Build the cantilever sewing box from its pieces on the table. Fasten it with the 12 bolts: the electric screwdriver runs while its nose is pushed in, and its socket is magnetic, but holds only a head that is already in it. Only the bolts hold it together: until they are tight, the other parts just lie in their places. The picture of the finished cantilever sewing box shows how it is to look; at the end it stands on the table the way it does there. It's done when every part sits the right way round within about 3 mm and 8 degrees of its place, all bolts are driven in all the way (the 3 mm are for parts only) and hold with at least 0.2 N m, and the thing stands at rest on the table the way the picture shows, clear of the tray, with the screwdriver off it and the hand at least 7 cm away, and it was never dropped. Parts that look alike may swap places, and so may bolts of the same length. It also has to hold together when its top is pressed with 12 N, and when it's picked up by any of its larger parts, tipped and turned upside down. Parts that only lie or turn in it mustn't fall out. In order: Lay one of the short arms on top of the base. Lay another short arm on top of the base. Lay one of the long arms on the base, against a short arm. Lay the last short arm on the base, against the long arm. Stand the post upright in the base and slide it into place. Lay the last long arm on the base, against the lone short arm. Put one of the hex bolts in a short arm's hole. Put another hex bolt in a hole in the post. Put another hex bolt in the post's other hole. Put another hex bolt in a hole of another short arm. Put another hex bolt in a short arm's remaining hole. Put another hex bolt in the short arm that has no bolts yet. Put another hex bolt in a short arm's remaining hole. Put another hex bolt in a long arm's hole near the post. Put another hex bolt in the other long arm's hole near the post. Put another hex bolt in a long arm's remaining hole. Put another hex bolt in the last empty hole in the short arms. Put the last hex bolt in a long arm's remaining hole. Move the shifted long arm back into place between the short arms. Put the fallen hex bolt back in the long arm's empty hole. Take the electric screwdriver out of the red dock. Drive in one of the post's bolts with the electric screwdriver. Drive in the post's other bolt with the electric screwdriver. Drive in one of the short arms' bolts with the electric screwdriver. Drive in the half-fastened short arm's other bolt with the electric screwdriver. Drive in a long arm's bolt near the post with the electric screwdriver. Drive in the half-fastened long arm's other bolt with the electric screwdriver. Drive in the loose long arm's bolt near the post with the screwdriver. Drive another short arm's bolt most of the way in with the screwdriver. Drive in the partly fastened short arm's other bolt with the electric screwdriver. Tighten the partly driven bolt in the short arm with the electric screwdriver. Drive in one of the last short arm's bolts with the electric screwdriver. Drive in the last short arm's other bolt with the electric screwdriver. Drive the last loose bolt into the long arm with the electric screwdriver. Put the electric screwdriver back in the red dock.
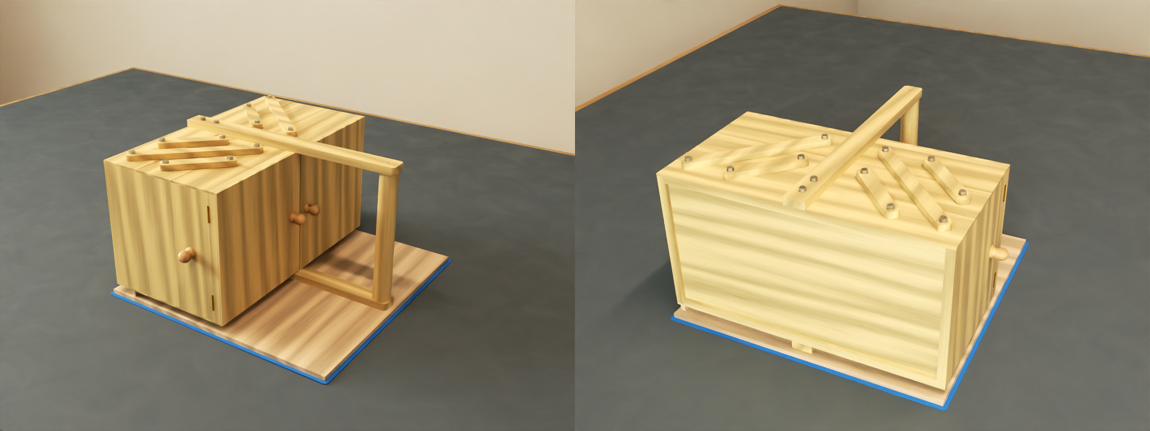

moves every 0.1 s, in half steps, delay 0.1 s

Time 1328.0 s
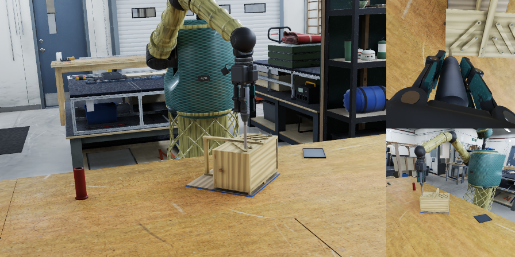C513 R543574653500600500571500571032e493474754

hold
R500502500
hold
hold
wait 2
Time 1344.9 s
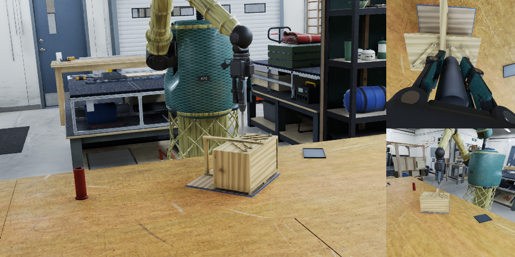C513 R546574695500600500571500571032e473452767

R500498500
Re487508492
hold
hold
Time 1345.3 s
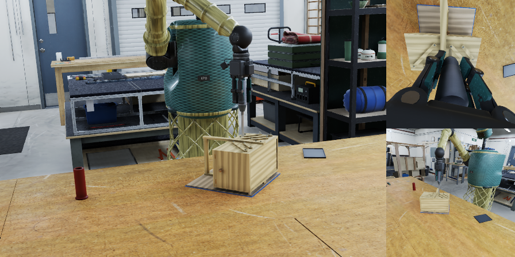C513 R546574695500600500571500571032e466456762

hold
hold
hold
hold
hold
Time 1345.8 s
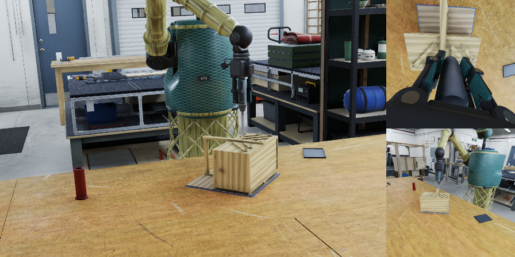C513 R546574695500600500571500571032e465456762

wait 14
R500494502
R498492502
R497490504
R497492504
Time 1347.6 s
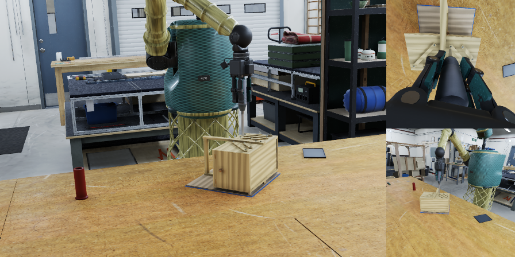C513 R546573695500600500571500571032e465455762

hold
hold
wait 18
R498498502
R495500505
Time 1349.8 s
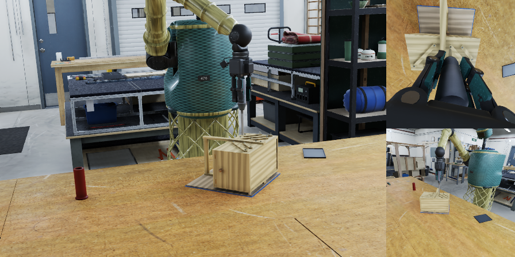C513 R545572696500600500571500571032e465455762

R491500507
R489502509
R491502505
hold
